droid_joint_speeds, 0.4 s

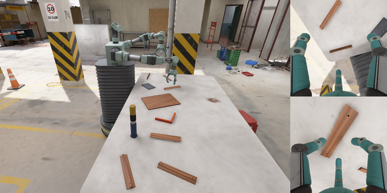R joints 87 23 -97 57 -117 98 76, 636 -200 72, -1 0 -100, -32 95 0, 71, tips 0 -44 147, 38 22 147, -38 22 147. L joints 109 22 -93 84 -114 118 -68, 533 98 280, 0 0 -100, 0 -100 0, 142, tips 0 82 147, 71 -41 147, -71 -41 147. Torso joints 306. Base. Camera 299 -1728 702, 2 88 -47, 100 -3 0

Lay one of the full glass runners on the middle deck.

[-0.16, -0.04, 0.01, -0.09, -0.04, -0.16, 0.04, 0.50, 0.000, 0.000, 0.000, 0.000, 0.000, 0.000, 0.000, 0.000, 0.000, 0.00, 0.00, 0.00, 0.00, 0.00, 0.00, 0.00, 0.00, 0.000, 0.000, 0.000, 0.000, 0.000, 0.000, 0.000, 0.000, 0.000, 0.000, 0.000, 0.000, 0.000]
